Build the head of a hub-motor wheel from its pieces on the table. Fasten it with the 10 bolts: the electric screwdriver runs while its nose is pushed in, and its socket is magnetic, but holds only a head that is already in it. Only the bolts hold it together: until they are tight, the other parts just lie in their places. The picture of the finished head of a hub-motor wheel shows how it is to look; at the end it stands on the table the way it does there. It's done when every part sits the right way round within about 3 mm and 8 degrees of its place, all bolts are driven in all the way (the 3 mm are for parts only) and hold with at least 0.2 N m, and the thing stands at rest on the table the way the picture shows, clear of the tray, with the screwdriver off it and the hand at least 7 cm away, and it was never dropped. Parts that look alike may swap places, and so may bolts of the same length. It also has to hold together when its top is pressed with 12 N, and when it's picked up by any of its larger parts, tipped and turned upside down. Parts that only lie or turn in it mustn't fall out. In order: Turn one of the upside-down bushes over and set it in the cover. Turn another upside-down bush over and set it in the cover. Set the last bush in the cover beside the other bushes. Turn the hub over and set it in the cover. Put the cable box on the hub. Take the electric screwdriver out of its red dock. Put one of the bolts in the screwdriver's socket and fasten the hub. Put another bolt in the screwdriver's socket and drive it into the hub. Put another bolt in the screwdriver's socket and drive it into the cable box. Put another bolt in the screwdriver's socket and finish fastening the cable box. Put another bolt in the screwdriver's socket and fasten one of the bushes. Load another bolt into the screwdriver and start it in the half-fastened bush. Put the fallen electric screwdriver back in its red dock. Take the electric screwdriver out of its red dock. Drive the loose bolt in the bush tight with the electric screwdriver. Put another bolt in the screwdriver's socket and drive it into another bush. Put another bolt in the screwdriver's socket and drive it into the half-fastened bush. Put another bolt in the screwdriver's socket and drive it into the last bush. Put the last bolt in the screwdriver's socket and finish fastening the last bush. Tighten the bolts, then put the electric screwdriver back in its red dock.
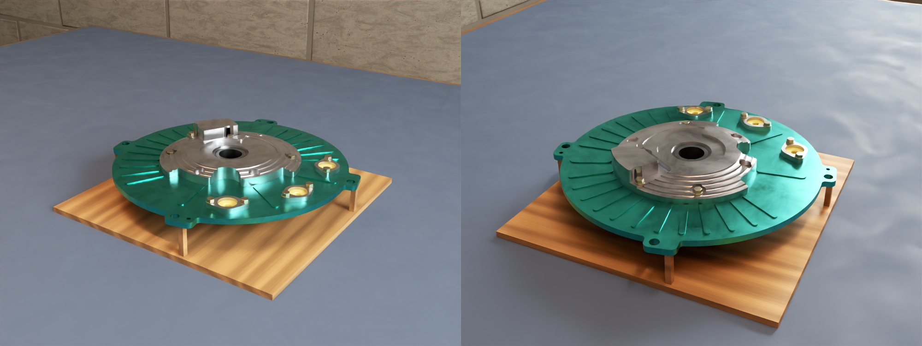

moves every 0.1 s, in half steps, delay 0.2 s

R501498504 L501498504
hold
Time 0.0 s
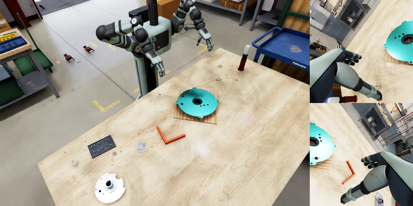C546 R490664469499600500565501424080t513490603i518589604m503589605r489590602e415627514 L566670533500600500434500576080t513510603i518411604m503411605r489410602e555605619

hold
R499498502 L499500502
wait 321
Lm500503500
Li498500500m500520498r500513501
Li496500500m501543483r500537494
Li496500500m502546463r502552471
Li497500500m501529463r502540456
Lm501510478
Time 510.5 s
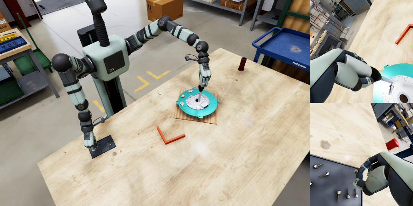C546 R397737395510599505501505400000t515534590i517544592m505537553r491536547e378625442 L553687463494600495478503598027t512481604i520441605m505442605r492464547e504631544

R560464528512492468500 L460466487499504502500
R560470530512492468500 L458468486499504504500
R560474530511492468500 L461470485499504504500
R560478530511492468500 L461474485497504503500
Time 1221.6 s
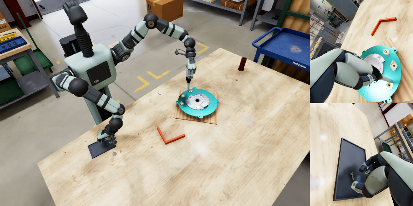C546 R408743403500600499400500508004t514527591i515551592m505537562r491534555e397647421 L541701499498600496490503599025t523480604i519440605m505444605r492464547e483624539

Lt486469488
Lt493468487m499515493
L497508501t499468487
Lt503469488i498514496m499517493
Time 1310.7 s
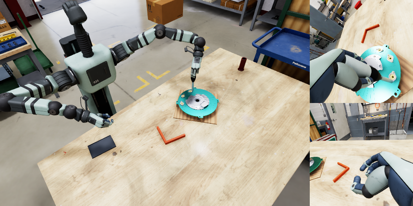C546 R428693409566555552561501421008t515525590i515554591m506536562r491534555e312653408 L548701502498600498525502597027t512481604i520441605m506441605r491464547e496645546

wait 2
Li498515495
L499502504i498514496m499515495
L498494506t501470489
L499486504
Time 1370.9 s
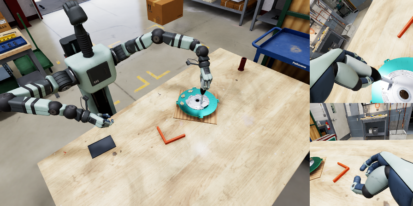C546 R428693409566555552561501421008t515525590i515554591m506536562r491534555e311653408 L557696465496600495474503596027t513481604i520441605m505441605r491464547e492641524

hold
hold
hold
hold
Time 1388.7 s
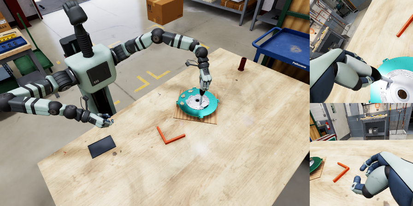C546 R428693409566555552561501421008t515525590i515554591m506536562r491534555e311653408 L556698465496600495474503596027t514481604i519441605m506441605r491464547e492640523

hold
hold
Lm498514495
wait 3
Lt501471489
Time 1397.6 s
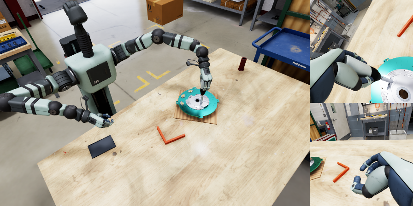C546 R428693409566555552561501421008t515525590i515554591m506536562r491534555e311653408 L557697465496600495473503596027t513481604i521441605m505441605r491464547e493641524

L496500501
hold
L495496503
hold
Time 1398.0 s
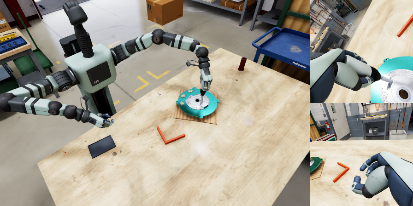C546 R428693409566555552561501421008t515525590i515554591m506536562r491534555e311653408 L557698465496600495473504596027t513481604i521441605m505441605r491464547e493641523

hold
hold
hold
Lt502471489
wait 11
Lt503471489
hold
hold
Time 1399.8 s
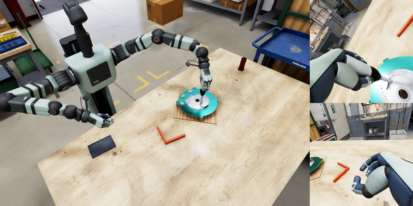C546 R428693409566555552561501421008t515525590i515554591m506536562r491534555e311653408 L557698465496600495473503596027t513481604i521441605m505441605r491464547e493641523

hold
Lt502471489
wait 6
Li498514496
hold
hold
hold
hold
Lt502470488i497514496
L497500501t503469488i497515496m500516494
L497506501
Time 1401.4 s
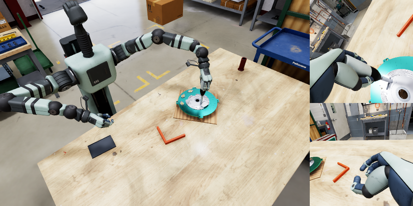C546 R428693409566555552561501421008t515525590i515554591m506536562r491534555e311653408 L557698465496600495473504596027t513481604i521441605m505441605r491464547e493641523

L497510501
L497512503t502469487
hold
hold
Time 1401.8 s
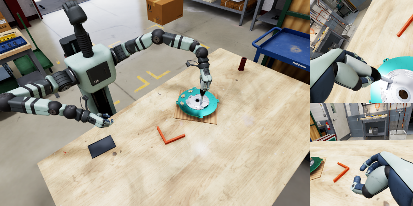C546 R428693409566555552561501421008t515525590i515554591m506536562r491534555e311653408 L557698465497600495474504596027t513481604i520441605m506441605r491464547e493642523

L497510501
hold
L497508503
hold
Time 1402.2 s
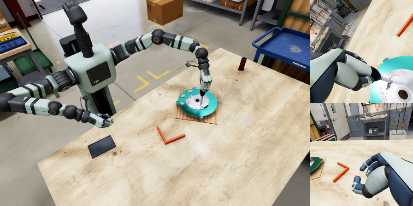C546 R428693408566555552561501421008t515525590i515554591m506536562r491534555e311653408 L557699465497600495474504596027t514480604i520441605m506441605r491464547e493642523

L499510504
hold
L496510505t494469488i499516495m500514494
L494510504t488470488m500512495
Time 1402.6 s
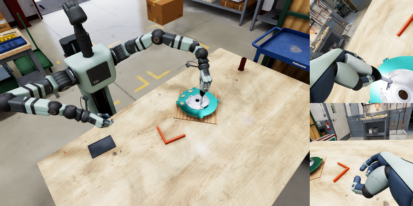C546 R428693409566555552561501421008t515525590i515554591m506536562r491534555e311653408 L557699465497600495473504596026t520480604i519440605m505443605r491464547e493642523

L494510504501502503500
Lm500514494
Li498514496m500516494
Lm500516493
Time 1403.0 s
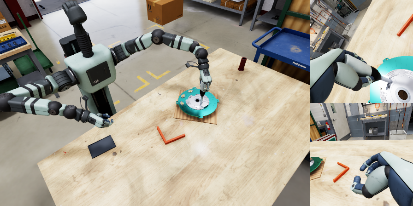C546 R428693409566555552561501421008t515525590i515554591m506536562r491534555e311653408 L557700465497600495473504596026t513480604i520441605m505441605r491464547e493642523

Lt501470488
L499504504t501470489
L499498504t501471489m499515494
L501488504i498513496
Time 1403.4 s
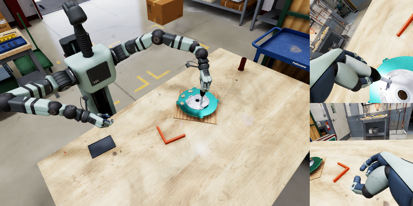C546 R428693409566555552561501421008t515525590i515554591m506536562r491534555e311653408 L557700465496600495473504596027t511480604i520441605m505441605r491464547e493642523

L499478504t502471489
L497472503
L495472503
L495484503
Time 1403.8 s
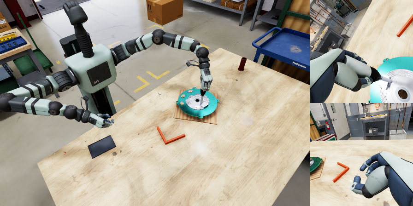C546 R429693408566555552561501421008t515525590i515554591m506536562r491534555e311653408 L557697465495600495473503596027t511481604i520441605m505441605r491464547e493642524

hold
Lt503472490
hold
hold
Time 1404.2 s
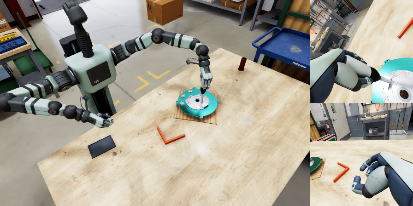C546 R428693409566555552561501421008t515525590i515554591m506536562r491534555e311653408 L557695465496600495473504596027t511480604i520441605m504441605r491464547e493641524

hold
L496496501
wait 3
Lt504471490
hold
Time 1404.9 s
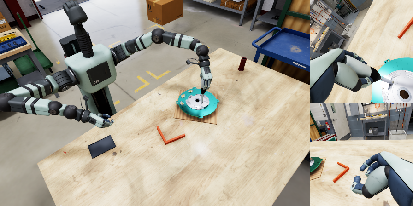C546 R428693409566555552561501421008t515525590i515554591m506536562r491534555e311653408 L557695465496600495473504596027t511481604i520441605m504441605r491464547e492641524

hold
hold
hold
hold
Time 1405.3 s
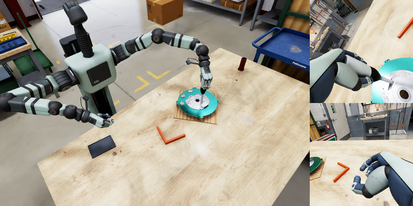C546 R428693409566555552561501421008t515525590i515554591m506536562r491534555e311653408 L557695465496600495473504596027t512481604i520441605m504441605r491464547e492641524

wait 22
Lt504471489
hold
hold
Li498514496
hold
Lt502471489
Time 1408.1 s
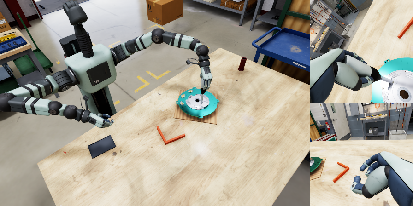C546 R428693409566555552561501421008t515525590i515554591m506536562r491534555e311653408 L557695465496600495473504596027t513480604i520441605m504441605r491464547e492641524

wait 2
L497494501
L497490501
L497482501
L495472503
L495458503
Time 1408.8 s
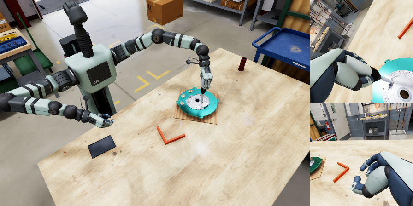C546 R429693409566555552561501421008t515525590i515554591m506536562r491534555e311653408 L557693465496600495473504596027t513480604i520441605m504441605r491464547e493641524

L496442501
L497430501
L496426501
L495438503
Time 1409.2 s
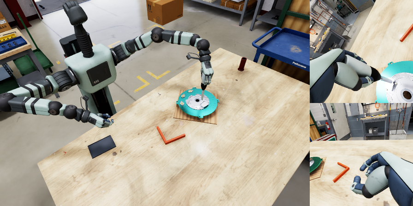C546 R428693409566555552561501421008t515525590i515554591m506536562r491534555e311653408 L557684465496600495473504596027t513480604i520441605m504441605r491464547e492640525

L494456504
L496474505
Lt501472489
hold
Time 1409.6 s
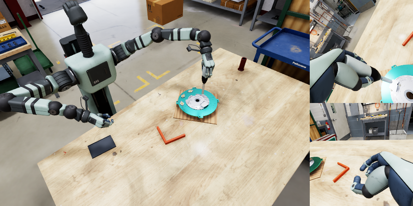C546 R428693409566555552561501421008t515525590i515554591m506536562r491534555e311653408 L557673465496600495473504596027t513480604i520441605m504441605r491464547e492640525

hold
hold
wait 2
B500502500
B500508500
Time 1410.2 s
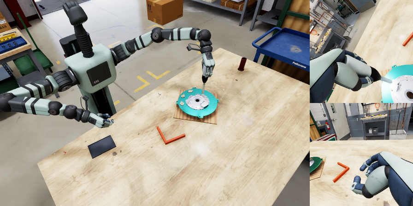C546 R428693409566555552561501421008t515525590i515554591m506536562r491534555e311653408 L557672465496600495473504596027t512480604i520441605m504441605r491464547e492640525

B500517500
B501526499
B501533499
L502500507 B501540499
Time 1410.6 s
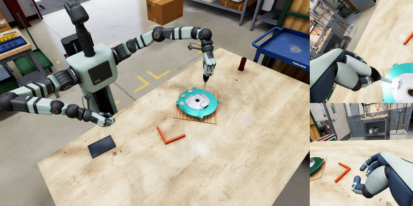C546 R431693411566554552561501421008t515525590i515554591m506536562r491534555e314653410 L560672468496600495473503596027t512480604i520441605m504441605r491464547e495640528

B501547499
B501553499
B501557499
B501562499
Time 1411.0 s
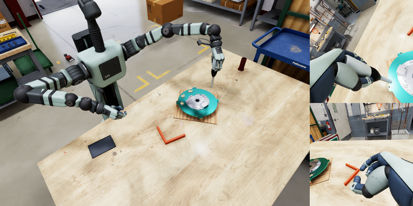C546 R446693423566555551561501421008t515525590i515554591m506536562r491534555e327653421 L575672479496600495474503596027t512480604i520441605m504441605r491464547e508640538

B501565499
B501566499
B501567499
B501567499
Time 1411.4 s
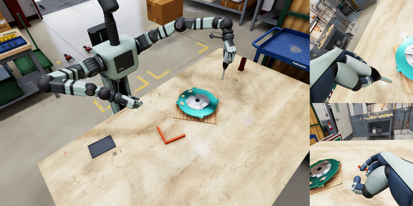C546 R467693441566555551561501420008t515525590i515554591m506536562r491534555e347653439 L596672497496600495474504597027t512480604i520441605m504441605r491464547e529640555

B501566499
B501564499
B501561499
B501556499
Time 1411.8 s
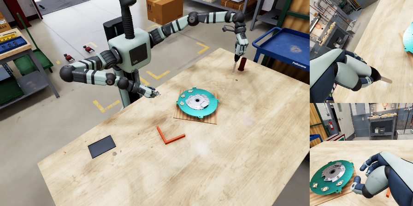C546 R490693460566555551560501420008t515525590i515554591m506536562r491534555e370653458 L619672515496600495474504597027t512480604i520441605m504441605r491464547e552640573

B501550499
B501544499
B501538499
B501531499
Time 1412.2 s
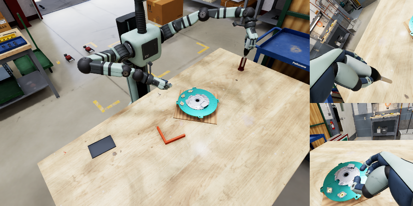C546 R510693476567555551560501420008t515525590i515554591m506536562r491534555e393653477 L639672531495600495475504597027t512480604i520441605m504441605r491464547e575640592

B500522499
B500514500
Lt503472490
hold
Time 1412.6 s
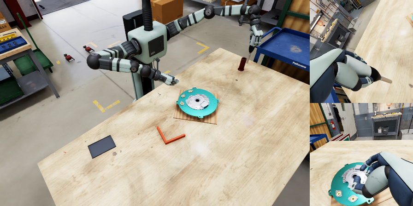C546 R518693483567555550560501420008t515525590i515554591m506536562r491534555e400653484 L648673538495600495475504597027t512480604i520441605m504441605r491464547e583639598

hold
hold
hold
hold
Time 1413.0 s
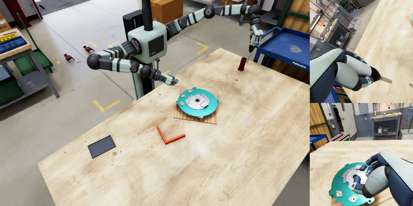C546 R518693482567555551560501420008t515525590i515554591m506536562r491534555e401653484 L647672537496600495475504597027t513480604i520441605m504441605r491464547e583639598

hold
hold
hold
hold
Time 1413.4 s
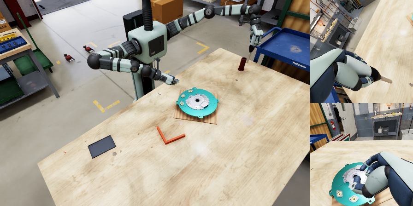C546 R518693483567555551560501420008t515525590i515554591m506536562r491534555e401653484 L647672537496600495475504597027t513480604i520441605m504441605r491464547e583640598

Lt502472489
L496494505
L497490510500498500500
L499482516500494500500
L501478528500490500500
